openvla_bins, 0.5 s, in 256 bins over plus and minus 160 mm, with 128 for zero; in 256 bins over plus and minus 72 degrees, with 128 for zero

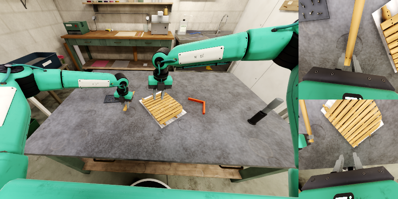R 49 -13 546, -2 74 68, 100 -1 4, 30. L -166 47 704, -3 73 68, 98 14 -11, 21. Base. Camera 601, 0 -72 -69

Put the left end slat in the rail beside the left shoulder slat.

195 127 62 130 109 110 70 185 85 160 126 165 164 1 128 128 128
